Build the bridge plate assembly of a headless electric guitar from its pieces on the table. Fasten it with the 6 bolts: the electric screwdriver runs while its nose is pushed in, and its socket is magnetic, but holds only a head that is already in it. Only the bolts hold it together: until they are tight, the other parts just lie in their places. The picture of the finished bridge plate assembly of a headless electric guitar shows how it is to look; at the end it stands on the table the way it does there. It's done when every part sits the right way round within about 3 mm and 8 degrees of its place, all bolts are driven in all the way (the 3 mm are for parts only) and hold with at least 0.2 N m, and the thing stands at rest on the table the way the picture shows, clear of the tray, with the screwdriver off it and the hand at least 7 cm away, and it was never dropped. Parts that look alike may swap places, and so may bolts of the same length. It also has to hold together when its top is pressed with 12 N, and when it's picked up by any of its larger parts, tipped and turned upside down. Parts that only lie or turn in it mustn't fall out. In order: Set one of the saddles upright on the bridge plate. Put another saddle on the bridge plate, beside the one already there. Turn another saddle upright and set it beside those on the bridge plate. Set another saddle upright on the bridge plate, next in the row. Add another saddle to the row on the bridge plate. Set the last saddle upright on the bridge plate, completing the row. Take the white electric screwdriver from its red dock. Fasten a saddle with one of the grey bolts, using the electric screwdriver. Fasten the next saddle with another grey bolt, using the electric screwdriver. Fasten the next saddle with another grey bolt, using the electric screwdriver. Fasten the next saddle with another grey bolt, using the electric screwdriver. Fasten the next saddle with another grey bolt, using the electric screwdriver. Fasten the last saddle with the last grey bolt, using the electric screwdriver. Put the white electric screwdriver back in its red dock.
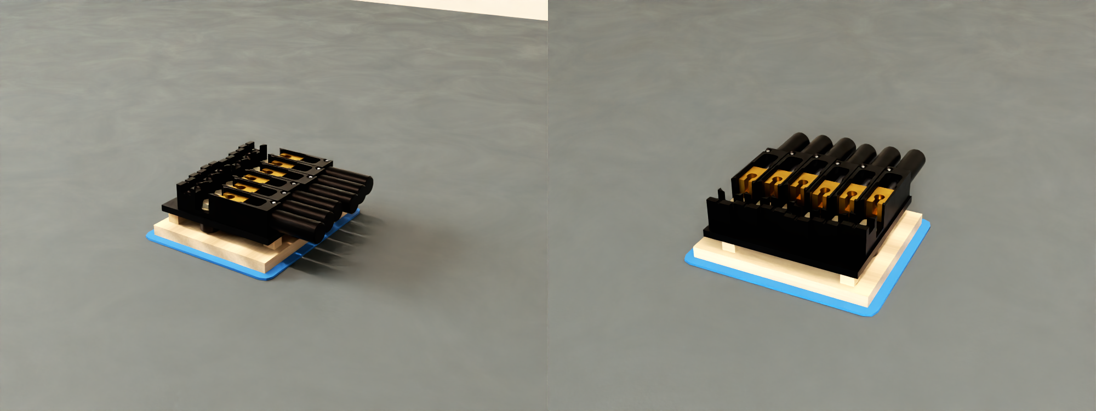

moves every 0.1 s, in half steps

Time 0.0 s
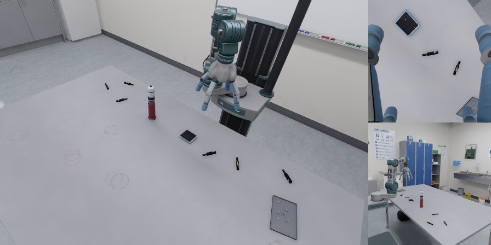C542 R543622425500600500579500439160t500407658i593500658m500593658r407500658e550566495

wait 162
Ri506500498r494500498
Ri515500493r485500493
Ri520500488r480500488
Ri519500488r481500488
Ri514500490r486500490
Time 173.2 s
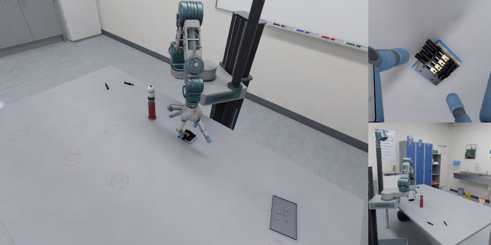C542 R519680434500600501566499575084t500448657i624500638m500551658r376500638e511561480

hold
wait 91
R497492503
R496482507
R489462515
R483440522
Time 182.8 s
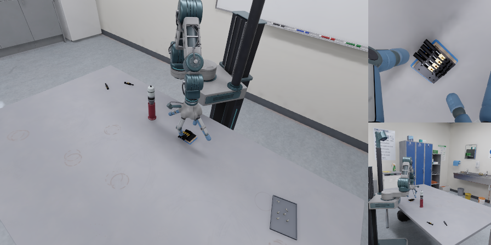C542 R518676435500600500566499575084t500448657i624500638m500551658r376500638e510559485

R476422529
R473414532
R472410534
R470412535
R466414540501502501500
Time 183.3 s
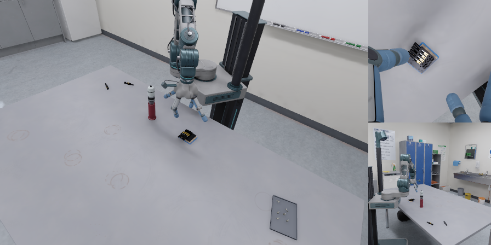C542 R512656443500600500566500575084t500448657i624500638m500552658r376500638e505552506

R462418544503506500500
R458426551501510499500
R453434557501514499500
R446446565503520500500
R441458570501524501500
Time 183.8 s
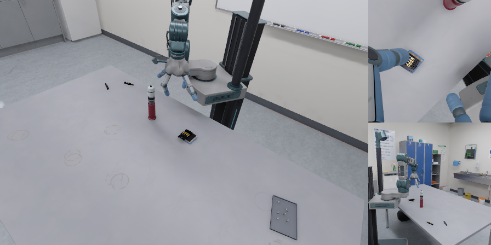C542 R500636457501600499572500569084t500448657i624500638m500552658r376500638e502551528

R438472576501526501500
R437482578503528500500
R437492578503532500500
R435496576501532501500
R437500578501532501500
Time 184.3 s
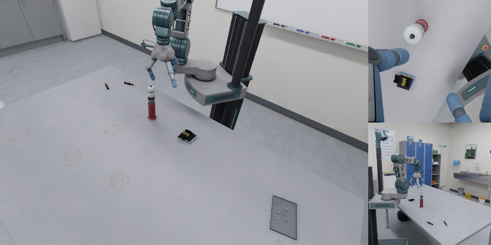C542 R484630477500600500588500548084t500448657i624500638m500552658r376500638e506552546

R437500578500532500500
R437500578500532500500
R435500579501532501500
R435500579503532500500
R435498579501532501500
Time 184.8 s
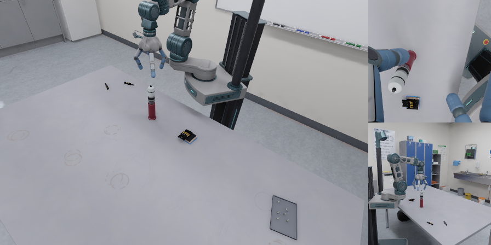C542 R466630498500600500598500520084t500448657i624500638m500552658r376500638e511552553

R434498578501532501500
R434500578501532501500
R435504576501532501500
R437508578501532501500
R438516576501530501500
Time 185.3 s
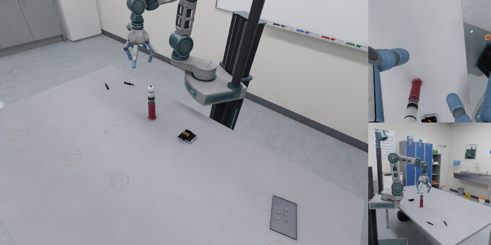C542 R449631519501600500600499491084t500448657i624500638m500552658r376500638e510551552

R439530572501526501500
R441544568500522503500
R445554563500518503500
R451564556501514501500
R458574548501510501500
